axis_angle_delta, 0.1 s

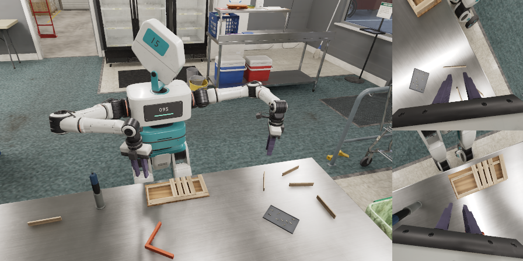R 394 -166 202, 1 9 -100, 56 82 8, 32. L 419 491 211, 0 0 -100, -90 44 0, 35. Base. Camera 1308 -239 1035, -79 28 -55, 32 95 3

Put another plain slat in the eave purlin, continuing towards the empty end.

right position: 1.1 -4.4 2.7; rotation: -0.28 0.06 -0.96 7.8
left position: -0.2 4.3 -2.2; rotation: 0.05 -0.04 1.00 8.0; gripper: 3.0
base: 0.0 0.0 0.0
